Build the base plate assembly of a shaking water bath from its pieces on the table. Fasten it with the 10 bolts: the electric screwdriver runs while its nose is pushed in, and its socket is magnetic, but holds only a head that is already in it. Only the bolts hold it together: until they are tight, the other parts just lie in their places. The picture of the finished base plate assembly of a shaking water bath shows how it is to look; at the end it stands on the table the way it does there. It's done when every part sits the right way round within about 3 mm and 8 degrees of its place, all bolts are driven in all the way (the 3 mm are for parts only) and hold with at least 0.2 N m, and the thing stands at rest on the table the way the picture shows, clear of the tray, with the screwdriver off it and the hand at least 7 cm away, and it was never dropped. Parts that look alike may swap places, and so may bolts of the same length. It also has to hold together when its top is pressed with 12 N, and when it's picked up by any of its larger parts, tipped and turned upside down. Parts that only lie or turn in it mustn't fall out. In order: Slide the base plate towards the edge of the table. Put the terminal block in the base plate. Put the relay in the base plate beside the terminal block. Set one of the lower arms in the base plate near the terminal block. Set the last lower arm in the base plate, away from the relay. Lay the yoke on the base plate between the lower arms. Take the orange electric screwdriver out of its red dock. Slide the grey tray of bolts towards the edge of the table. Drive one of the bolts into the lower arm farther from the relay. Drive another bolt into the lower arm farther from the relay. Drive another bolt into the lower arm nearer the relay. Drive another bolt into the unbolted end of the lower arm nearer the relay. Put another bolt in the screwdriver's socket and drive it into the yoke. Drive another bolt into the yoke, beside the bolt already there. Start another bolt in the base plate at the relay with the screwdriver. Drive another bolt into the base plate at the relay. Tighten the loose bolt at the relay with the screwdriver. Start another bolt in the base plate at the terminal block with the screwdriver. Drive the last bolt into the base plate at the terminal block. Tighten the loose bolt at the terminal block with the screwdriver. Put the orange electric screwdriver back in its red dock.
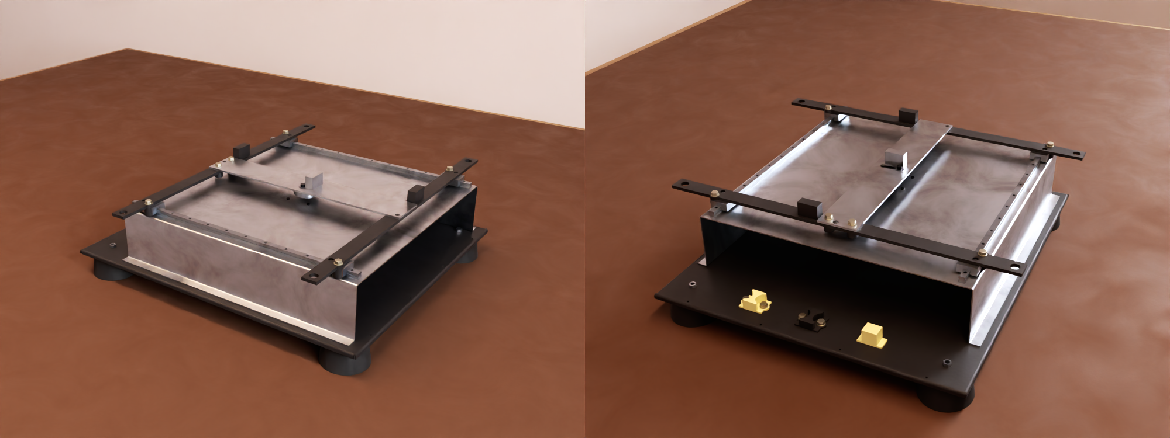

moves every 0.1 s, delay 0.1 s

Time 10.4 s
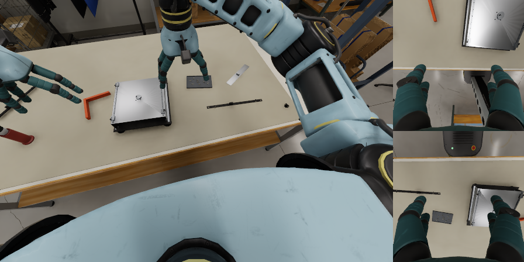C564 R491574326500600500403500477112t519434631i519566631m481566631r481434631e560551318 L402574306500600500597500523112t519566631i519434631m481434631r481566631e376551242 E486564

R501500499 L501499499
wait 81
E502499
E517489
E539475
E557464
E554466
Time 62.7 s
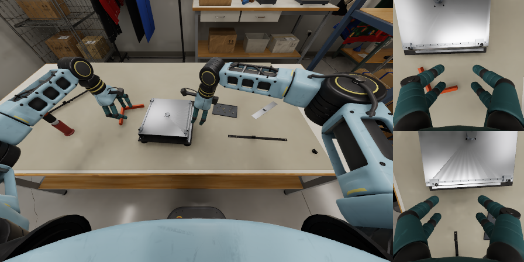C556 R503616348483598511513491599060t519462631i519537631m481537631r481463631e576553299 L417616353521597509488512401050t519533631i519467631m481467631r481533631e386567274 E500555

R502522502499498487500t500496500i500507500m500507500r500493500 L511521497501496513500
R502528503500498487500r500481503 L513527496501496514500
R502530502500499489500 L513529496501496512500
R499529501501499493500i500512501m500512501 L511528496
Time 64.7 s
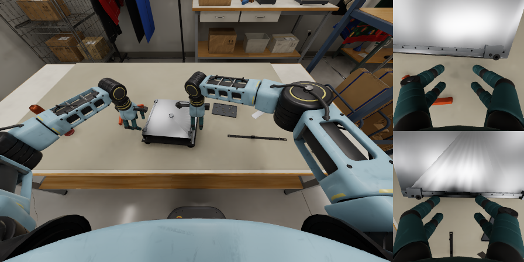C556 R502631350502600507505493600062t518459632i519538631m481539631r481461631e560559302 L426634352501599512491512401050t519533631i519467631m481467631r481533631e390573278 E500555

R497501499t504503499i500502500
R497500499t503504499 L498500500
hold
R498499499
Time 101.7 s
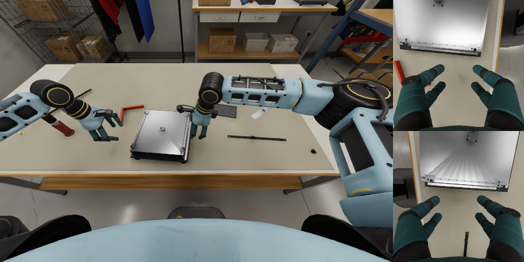C556 R500617329480597510501490599067t518458631i519542631m481542631r481458631e583555297 L415616326520597511499512401050t519533631i519467631m481467631r481533631e374559249 E500555

Rt500483499i500520499m500520499r500480499
Rt500487498
hold
hold
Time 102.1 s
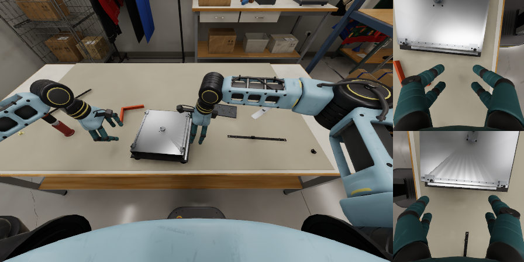C556 R500617329480597510501490599110t518437631i519563632m481563632r481437631e583555297 L415616326520597511499512401050t519533631i519467631m481467631r481533631e374559249 E500555

hold
Rm500501500r500499500
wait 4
R502499499t500509500i500492500m500492500r500509500 L501498498
R504497498t500513500i500488500m500488500r500513500 L502495498
R509495498499501500500t500512500i500488500m500489500r500512500 L504488498499502502500
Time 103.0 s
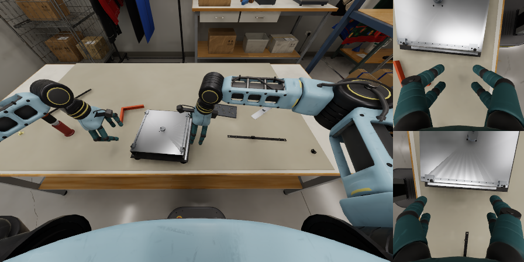C556 R500617329480597510501490599107t518439631i519562631m481562632r481438631e583555297 L415616326520597511499512401050t519533631i519467631m481467631r481533631e374559249 E500555

R517496497499503500500t500512500i500489500m500489500r500511500 L508478498498503504500
R527498495499505500500t500512496i500489499m500489499r500512499 L513468497497505507500
R541500494499508499500t500512492i500489495m500489498r500512495 L518460495495507509500
R552502493499510498500t500516484i500489489m500489491r500512488 L521456494494508511500
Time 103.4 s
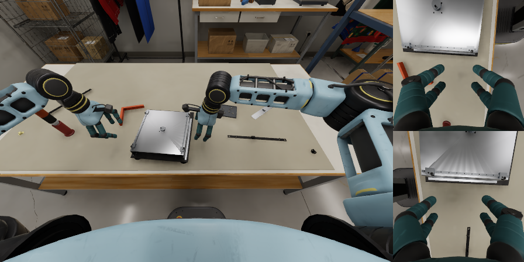C556 R507616328480598510505491599076t518455629i519548631m481549631r481453631e588554295 L417608325516598508494509401050t519533631i519467631m481467631r481533631e375559251 E500555

R559504493499511497500t500515484i500483482m500485484r500517482e541498475 L520457493494509512500
R561507493498512497500t501512487i500485484m500485483 L517463494496508511500
R562510493498512497500t501509492i500488488m500488486r500511488 L513473495497506508500
R563512491498513498500t500509497i500491493m500491491r500509493 L509483496498504505500
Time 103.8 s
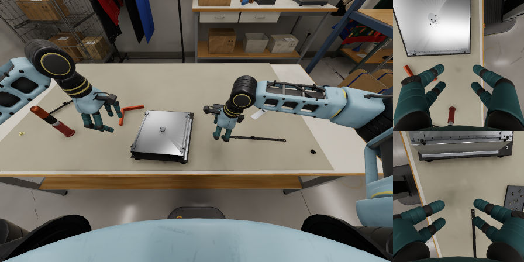C556 R526618326484598511518492598041t518473611i519530614m481531616r481470615e601555287 L423595323503600502484502401050t519533631i519467631m481467631r481533631e378560261 E500555

R563512491498512498500t500510499i500492496m500491495r500508496
R563510491498512497500t500505500i500491498m500491497r500510498
R562510492498512497500t500502499i500496499m500495499r500504499
R561509493498512497500t500507496i500493495m500492495r500507495
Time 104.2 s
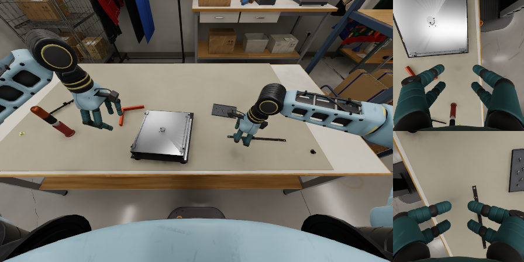C556 R548622323488599511532493594022t519482609i519520609m481521609r481480609e614556273 L425592322500600500481500402050t519533631i519467631m481467631r481533631e379560265 E500555

R561510493498512498500t500512492i500486489m500486489r500514489
R561509493497512498500t500514490i500482485m500482485r500518485
R559509494497512498500t500496504i500503504m500503504r500497504 L500499499
R557509495498512497500i500508508m500507508r500492508
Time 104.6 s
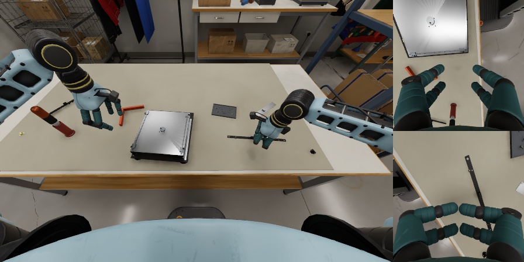C556 R569625321491599510545495589000t519493604i519507601m481508601r481494601e622557259 L424592322500600500481500402050t519533631i519467631m481467631r481533631e379560265 E500555

R557510495498512497500t500492505i500509508
R558510494498512498500
R559511493497512498500t500499500m500501501
R559510493498512498500
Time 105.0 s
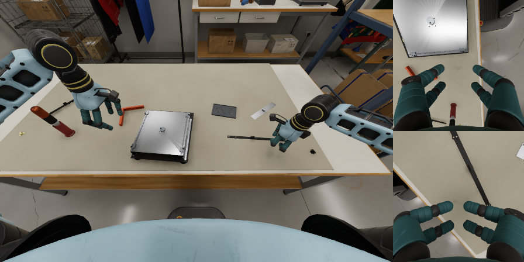C556 R589629319494599508558496582015t519485609i519515609m481516609r481484609e625557249 L424592323500600500481500402050t519533631i519467631m481467631r481533631e379560265 E500555

R559510492498512498500
R558510492498512498500
R557511492498512498500
R558512492497512498500
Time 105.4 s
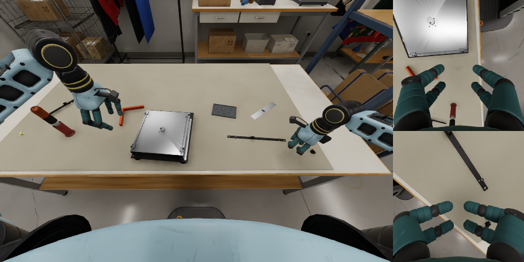C556 R610633316497600506569498573015t519484609i519516609m481516609r481484609e627557241 L424592323500600500481500402050t519533631i519467631m481467631r481533631e379560265 E500555

R559511492498512498500
R561510492498512498500
R561508492498512499500
R559506492498512499500
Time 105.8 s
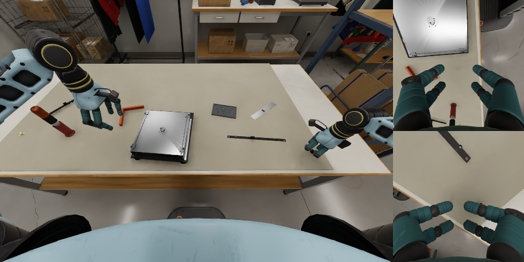C556 R631637314499600503579499562015t519484609i519516609m481516609r481484609e627557239 L424592323500600500481500402050t519533631i519467631m481467631r481533631e379560265 E500555

R552504493498510499500
R542503494498508498500
R530503495499506498500
R519503496499504499500
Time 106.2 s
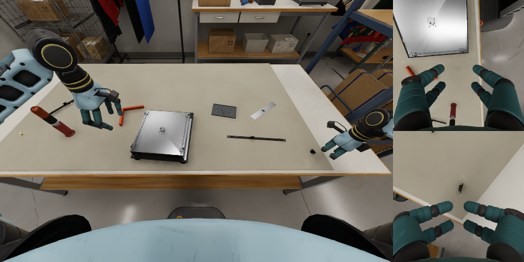C556 R648639311499600501585501552015t519484609i519516609m481516609r481484609e626558242 L424592323500600500481500402050t519533631i519467631m481467631r481533631e379560265 E500555

R509502497
R503501498500501499500
hold
hold
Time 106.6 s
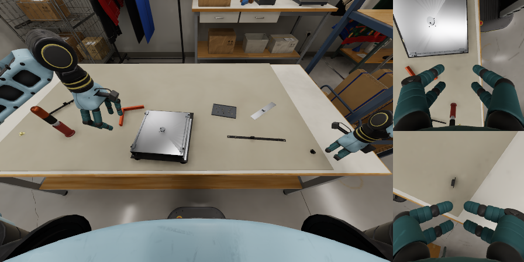C556 R652640310500600500587500549015t519484609i519516609m481516609r481484609e626558243 L424592323500600500481500402050t519533631i519467631m481467631r481533631e379560265 E500555

hold
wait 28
R498500500500495500500t500505500i500495500m500495500r500505500
R496502503500485500500
R493506505500472500500t500505500i500495500m500495500r500505500
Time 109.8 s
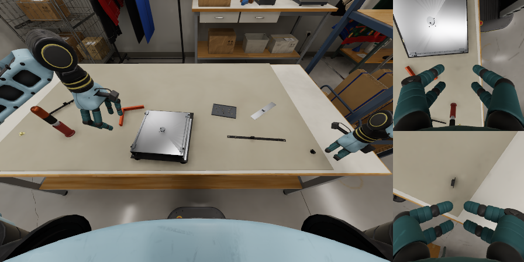C556 R652640310500600500586500551014t519485609i519515609m481515609r481485609e626558243 L424592323500600500481500402050t519533631i519467631m481467631r481533631e379560265 E500555

R491510507500460500500t500505500i500495500m500495500r500505500
R490512507500452500500t500505500i500495500m500495500r500505500
R489513507500448500500t500505500i500495500m500495500r500505500
R489513507500447500500t500504500i500495500m500495500r500505500
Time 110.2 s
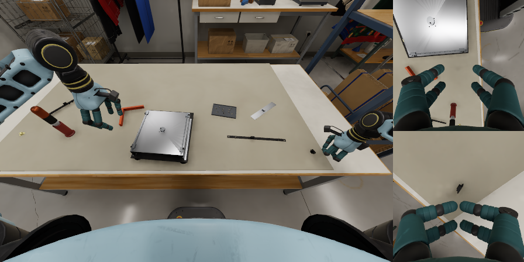C556 R650643313500600500558500581000t519492609i519509609m481509609r481491609e626559246 L424592323500600500481500402050t519533631i519467631m481467631r481533631e379560265 E500555

R490513509500446500500t500504497i500494496m500494496r500506496
R490514509500450500500t500509492i500486488m500486488r500513489
R490515508500456500500t500514487i500480480m500480480r500519480
R492517505500468500500t500514486i500480478m500480478r500520478
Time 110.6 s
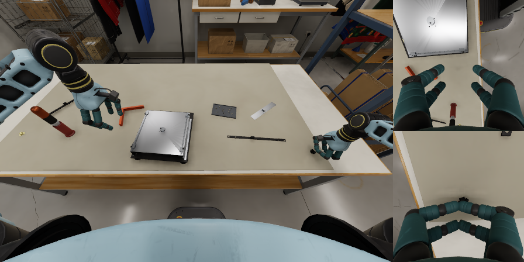C556 R646648316500600500498500600000t519495609i519506609m481505609r481494608e625562250 L424592323500600500481500402050t519533631i519467631m481467631r481533631e379560265 E500555

R495518503500482500500t500514487i500480479m500481479r500520479
R498516501r500519480
R501511500
R504505500r500519480
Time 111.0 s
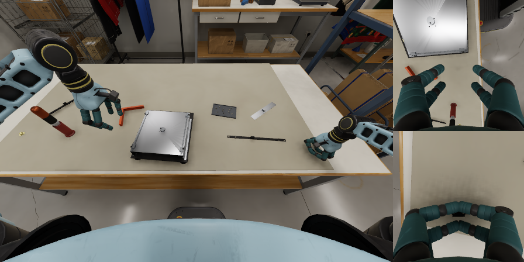C556 R644655318499600499470501595000t519496608i519505608m481504608r481495608e623565254 L424592323500600500481500402050t519533631i519467631m481467631r481533631e379560265 E500555

R507501500
R508498501
R508497501
R508496501
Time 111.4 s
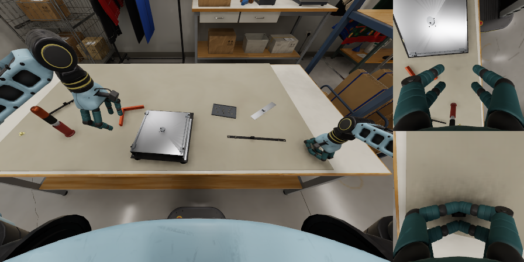C556 R646656318499600499470501595000t519496608i519505608m481504608r481495608e623566255 L424592323500600500481500402050t519533631i519467631m481467631r481533631e379560265 E500555

R508495501
R509490502t500511489i500483482m500483482r500517482
R510482502t500503496i500492492m500493492r500507492e500493502
R513475503t500492500i500506499m500506499r500494499
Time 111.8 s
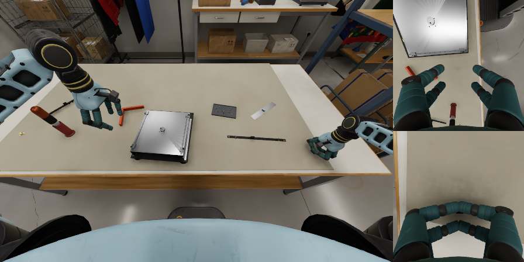C556 R649654319499600499470500595000t519496608i519505608m481504608r481495608e622566256 L424592323500600500481500402050t519533631i519467631m481467631r481533631e379560265 E500555

R516471504t500489501i500511501m500511501r500489501
R514476503r500490502
R509486502
R503494500t500498501
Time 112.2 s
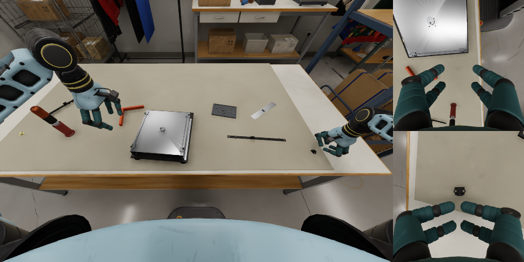C556 R654646320499600500470500595011t519486608i519513608m481513608r481487608e622563256 L424592323500600500481500402050t519533631i519467631m481467631r481533631e379560265 E500555

Rm500502500
R499499499
hold
hold
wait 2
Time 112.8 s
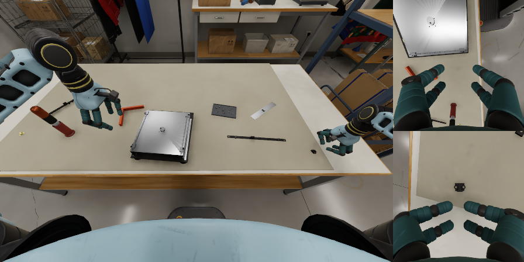C556 R655644320500600499470501595015t519484609i519516609m481516609r481484609e622563257 L424592322500600500481500402050t519533631i519467631m481467631r481533631e379560265 E500555

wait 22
Rt500502500i500498500m500498500r500502500
R498503499t500502499i500498499m500498499r500502499
R496508499t500503498i500495497m500495497r500505497
R493516498501499500500t500505496i500492495m500492495r500508495
R491522498t500505497i500492495m500492495r500508495
R491523498t500499502i500502503m500502503r500498503
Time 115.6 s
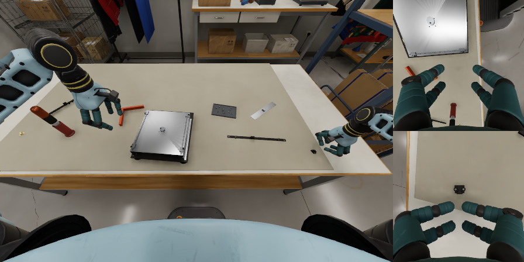C556 R654648320500600500470500595005t519489606i519510606m481510606r481490606e622564257 L424592323500600500481500402050t519533631i519467631m481467631r481533631e379560265 E500555

R494520499r500495504
R497514499m500505504
R498509499
hold
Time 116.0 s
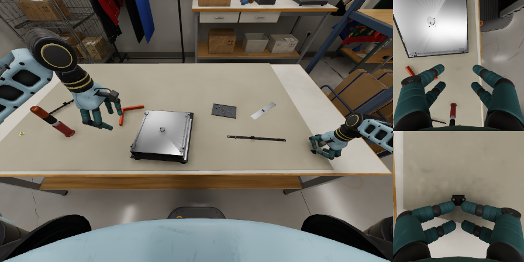C556 R652655320499600500469500595009t519487609i519512609m481513609r481488608e621566258 L424592322500600500481500402050t519533631i519467631m481467631r481533631e379560265 E500555

Ri500501500
hold
Rt500505500i500495500m500495500r500505500
hold
Rt500505500i500495500m500495500
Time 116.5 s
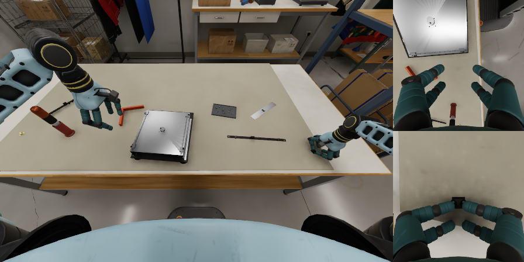C556 R652656320500600500469500595006t519489609i519511609m481511609r481488609e621567259 L424592322500600500481500402050t519533631i519467631m481467631r481533631e379560265 E500555

Rt500505500i500495500m500495500r500505500
Rt500505500i500495500m500495500r500505500
Rt500501499i500499499m500499499r500501499
Rt500503497i500495496m500497497r500503497
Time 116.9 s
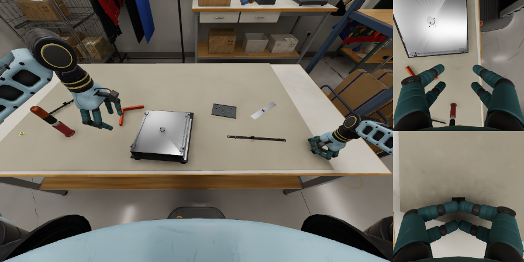C556 R652656320500600500469500595000t519493610i519508610m481507609r481493609e621567259 L424592322500600500481500402050t519533631i519467631m481467631r481533631e379560265 E500555

Rt500504495i500492493m500494494r500506494
Rt500506495i500491492m500492494r500507494
Ri500490493r500507495
hold
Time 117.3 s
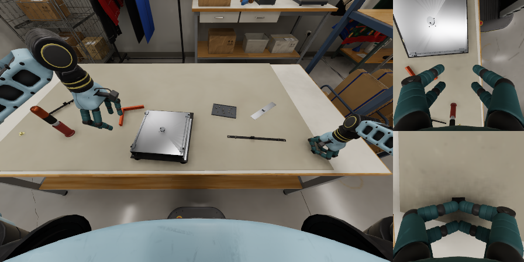C556 R652656320500600500469500595000t519493609i519508609m481505607r481494607e621567259 L424592322500600500481500402050t519533631i519467631m481467631r481533631e379560265 E500555

hold
hold
hold
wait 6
R499498499
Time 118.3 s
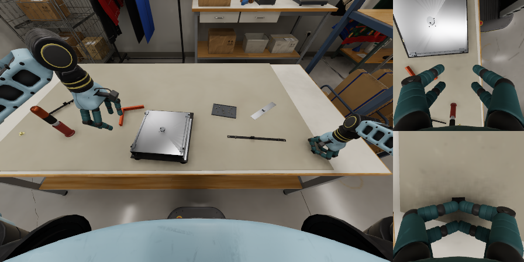C556 R652656320500600500469500595000t519493609i519508610m481505607r481494607e621567259 L424592322500600500481500402050t519533631i519467631m481467631r481533631e379560265 E500555

R500495498t500506496
R500487499
R500478499i500490492
R498469500
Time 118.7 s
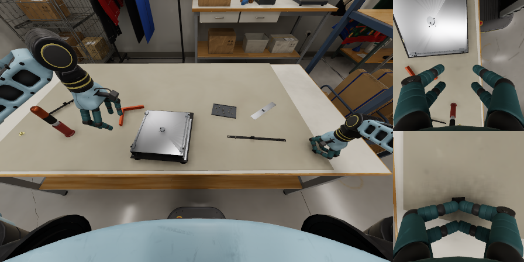C556 R652652320500600500469500595000t519493609i519508610m481505607r481494607e622565257 L424592322500600500481500402050t519533631i519467631m481467631r481533631e379560265 E500555

R498466500
R498471500
R499479500
hold
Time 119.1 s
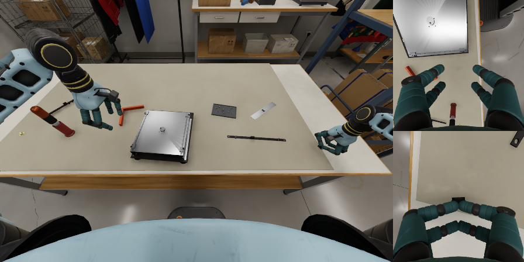C556 R652642320500600500469500595000t519493609i519508610m481505607r481494607e624562253 L424592323500600500481500402050t519533631i519467631m481467631r481533631e379560265 E500555

R500495500
hold
hold
R499499499
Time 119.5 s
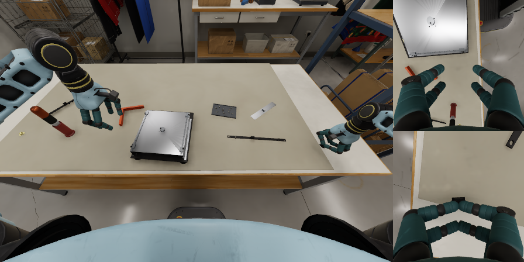C556 R652641320500600500469500595000t519493609i519508610m481505607r481494607e624561253 L424592323500600500481500402050t519533631i519467631m481467631r481533631e379560265 E500555

hold
hold
hold
hold
hold
Ri500490491
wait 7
R498499500
R494498502500499500500
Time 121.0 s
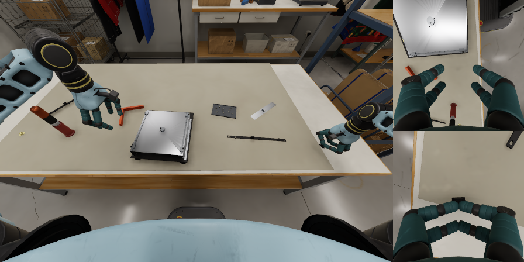C556 R652641320500600500469500595000t519493609i519508610m481505607r481494607e624561253 L424592323500600500481500402050t519533631i519467631m481467631r481533631e379560265 E500555

R487496506500497500500
R478492510500495500500
R468489515500493500500
R458488521500491500500t500505497
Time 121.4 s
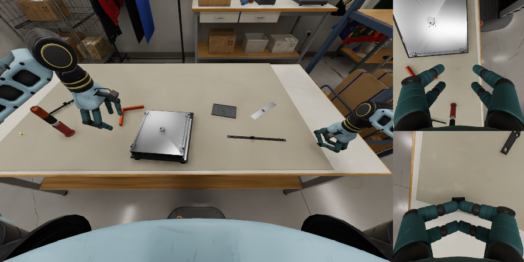C556 R648640322500600500467500594000t519493609i519508610m481505607r481494607e623561254 L424592323500600500481500402050t519533631i519467631m481467631r481533631e379560265 E500555

R451487526500490500500e495496515
R448486528500489500500
R446484528500489500500t500506496
R445483526500488500500
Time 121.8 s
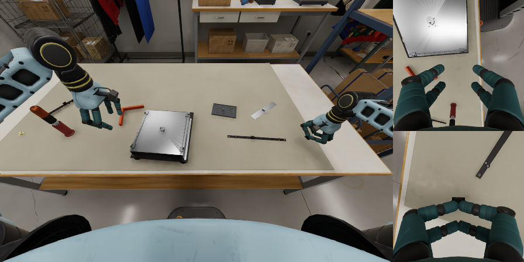C556 R633636331500600500456500590000t519493610i519507609m481505607r481494607e622559258 L424591322500600500481500402050t519533631i519467631m481467631r481533631e379560265 E500555

R445484525500489500500i500491493
R447485526500489500500
R448486527500489501500
R447486527500489501500
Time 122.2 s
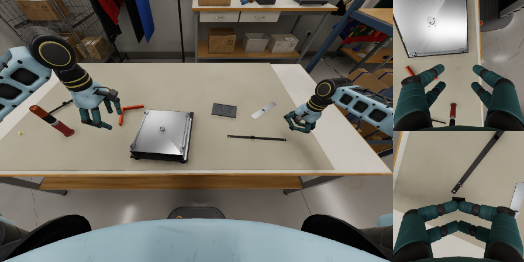C556 R612629342501600500443501582000t519492610i519507609m481505607r481494607e617559268 L424591322500600500481500402050t519533631i519467631m481467631r481533631e379560265 E500555

R446485526501488501500
R446484526501488500500t500506495
R447483526501488500500
R445484526500489500500e468494533
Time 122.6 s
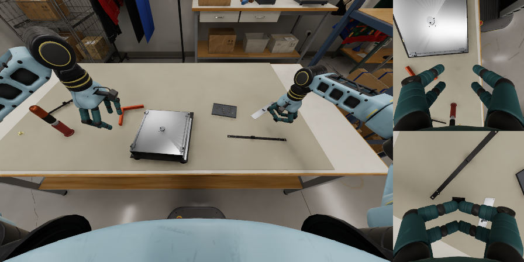C556 R594624352500600500432500573000t519492610i519507609m481505607r481494607e610559279 L424591322500600500481500402050t519533631i519467631m481467631r481533631e379560265 E500555

R447485525500489500500i500491494 Le501497501
R454487522500491500500t500507495e467495527
R464489518501492500500 Le500496501
R476493511501494500500
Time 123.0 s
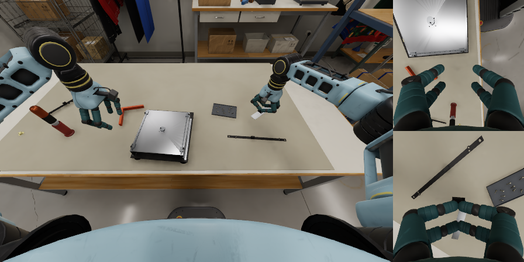C556 R577620360500600499423501564000t519492610i519507609m481505607r481494607e599557289 L425592322500600500481500402050t519533631i519467631m481467631r481533631e379560265 E500555

R485494508
R493496503
hold
hold
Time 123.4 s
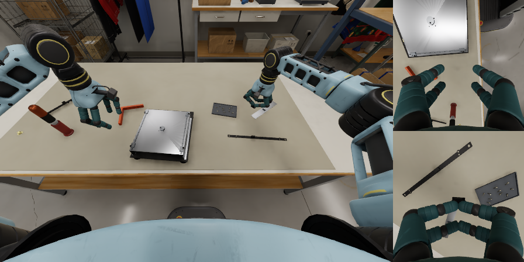C556 R571617363500600500421500561000t519493610i519507609m481505607r481494607e596556291 L425590322500600500481500402050t519533631i519467631m481467631r481533631e379558265 E500555

Rt500507494i500492494
hold
hold
hold
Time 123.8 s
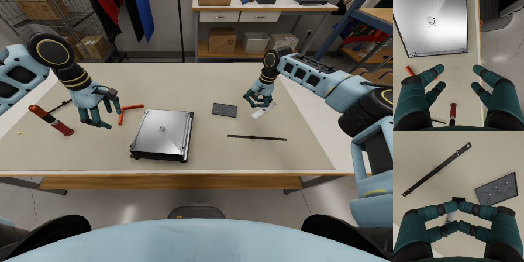C556 R571617363500600500421500561000t519493610i519507609m481505607r481494607e596556291 L424590322500600500481500402050t519533631i519467631m481467631r481533631e379558265 E500555

hold
B501501506
B504503517
B507505531
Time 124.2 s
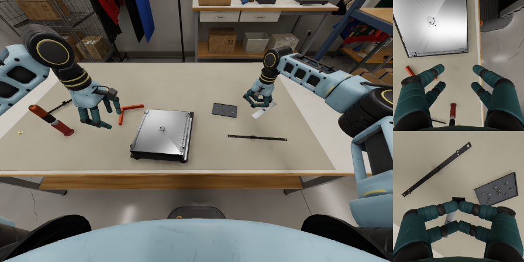C556 R571617363500600500421500561000t519493610i519507609m481505607r481494607e595556291 L424590322500600500481500402050t519533631i519467631m481467631r481533631e379558265 E500555

B510508544
B513511556
B515512566
B516513572
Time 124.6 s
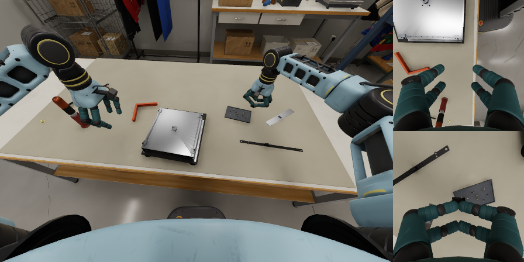C556 R571617364500600500421500561000t519493609i519507609m481505607r481494607e595556291 L424590322500600500481500402050t519533631i519467631m481467631r481533631e379558265 E500555

B517514576
B517515576
B517514574
B515513569
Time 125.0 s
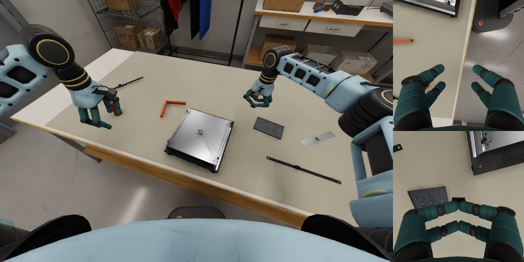C556 R571617363500600500421500561000t519493609i519507609m481505607r481494607e595556291 L424590322500600500481500402050t519533631i519467631m481467631r481533631e379558264 E500555

B514511561
B511509551
B509507539
L502499498500500501500 B506505525
